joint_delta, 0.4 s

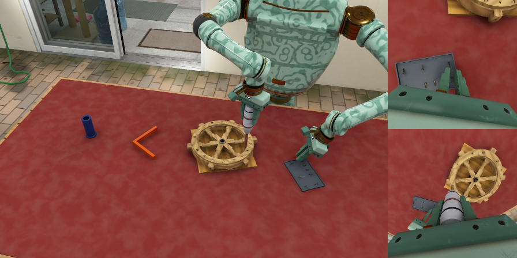R joints 105 10 -97 70 -114 104 -133, 553 -34 238, 0 0 -100, -34 -94 0, 37. L joints 73 50 -94 101 -114 55 -41, 469 170 40, 10 -42 -90, -96 -26 2, 13. Torso joints 309. Base. Camera 1419 131 985, -67 -29 -68, -39 92 -1

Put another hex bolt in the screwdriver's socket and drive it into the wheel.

R485513474374515482369490 L604388406447356783718500 B500500500
